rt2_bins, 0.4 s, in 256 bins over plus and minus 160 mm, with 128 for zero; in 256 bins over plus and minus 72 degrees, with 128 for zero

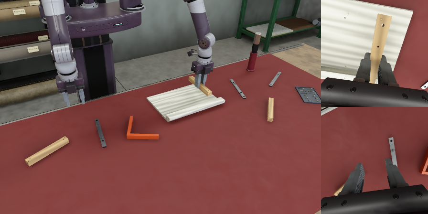R 429 -235 907, -12 6 -99, 19 98 4, 48. L 453 362 835, -1 -5 -100, 2 100 -5, 20. Base. Camera 1404 -386 1543, -71 40 -58, 48 88 1

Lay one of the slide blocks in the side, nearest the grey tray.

0 126 120 124 126 129 143 125 127 139 126 131 129 131 255 128 128 128
